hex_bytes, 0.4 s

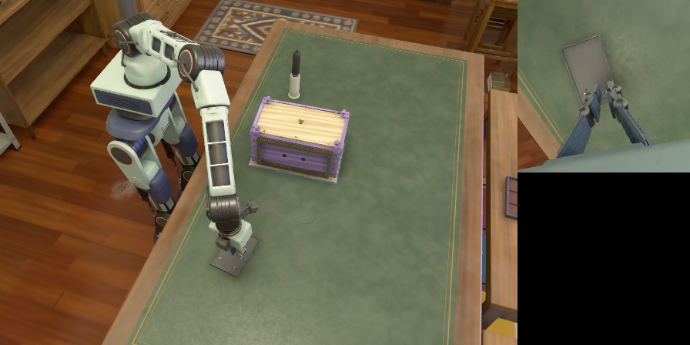R -70 1156 657, 5 99 14, 87 2 -49, 13. Base. Camera 2000, 0 77 64, 100 1 0

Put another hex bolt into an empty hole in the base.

75D8049D67CC73183CE73800800800
